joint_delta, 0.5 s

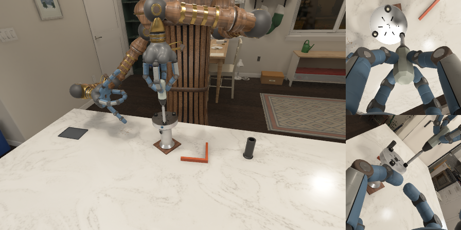R joints 77 39 -71 101 121 -83 21, 610 -232 1016, 9 99 -8, 100 -9 0, 8, tips 0 -14 163, 145 0 158, 0 14 163, -146 0 158. L joints 21 98 -80 91 96 -99 -20, 695 -5 1129, 3 1 -100, 0 100 1, 27, tips 0 22 178, 22 -2 177, -4 -24 178, -24 2 178. Torso joints 292. Base. Camera 1384 189 1434, -83 -18 -53, -19 98 -5

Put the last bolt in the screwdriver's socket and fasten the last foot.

R500500500500500500500501t500500500i500500500m500499500r500500500 L498498499500498501501485t500477487i471502482m501533479r532498480 B500500500
